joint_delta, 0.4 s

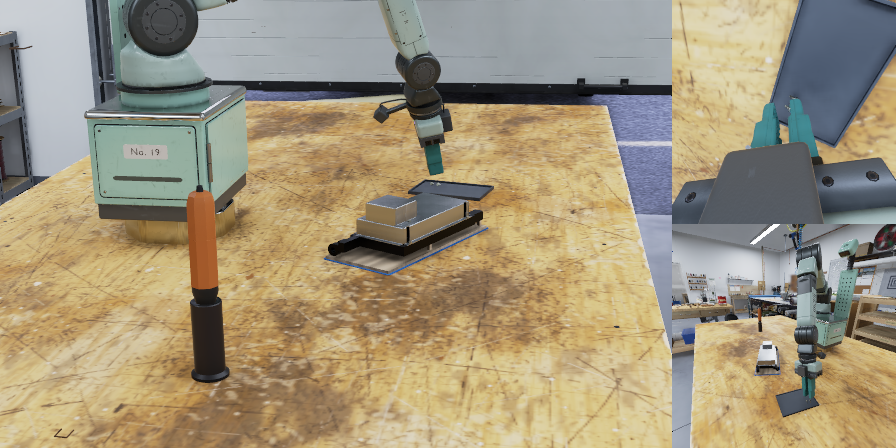R joints -27 59 12 98 9 8 10, 427 326 46, 12 31 -94, 25 -93 -27, 14. Camera 637 -1728 570, -19 94 -30, 98 19 -2

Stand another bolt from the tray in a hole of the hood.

R607508605562396390372500
